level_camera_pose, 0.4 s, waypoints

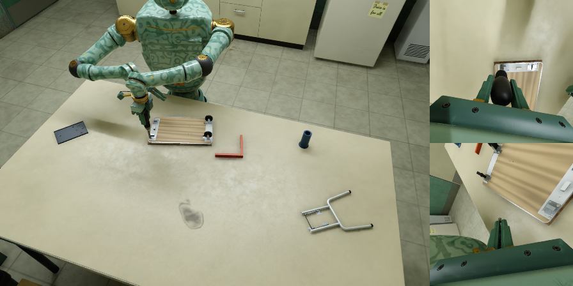R -257 980 1140, 68 73 -3, -59 52 -62, 2. L -312 946 951, -1 100 0, 29 0 96, 34. Base. Camera 1854, 0 76 65, 100 -1 0
R436745535568573497441552438002 L422736488499600500529500596034 B500500500

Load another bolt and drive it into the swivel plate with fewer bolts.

R448748533573568497459540418005 L422737488499600500529500596024 B500499500
